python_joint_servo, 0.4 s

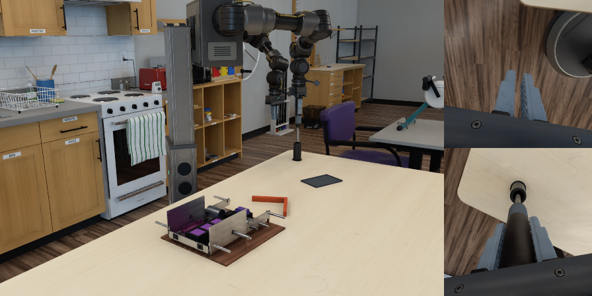R joints 88 -4 -117 90 -64 -2 12, 459 4 247, 1 0 -100, -14 -99 0, 30. L joints 81 33 -123 105 -54 -17 -79, 432 259 172, 0 0 -100, -84 -54 0, 9. Torso joints 937. Base. Camera -352 -1873 602, 22 94 -26, 97 -23 -2
right.servo_j([1.540, -0.072, -2.035, 1.565, -1.114, -0.032, 0.204])
right.gripper.move(0.030)
left.servo_j([1.410, 0.583, -2.148, 1.837, -0.950, -0.289, -1.375])
left.gripper.move(0.009)
torso.move(0.937)
base.move(0.000, 0.000, 0.000)

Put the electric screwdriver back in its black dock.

right.servo_j([1.474, -0.085, -2.073, 1.500, -1.078, -0.068, 0.161])
right.gripper.move(0.000)
left.servo_j([1.410, 0.583, -2.148, 1.838, -0.950, -0.290, -1.375])
left.gripper.move(0.010)
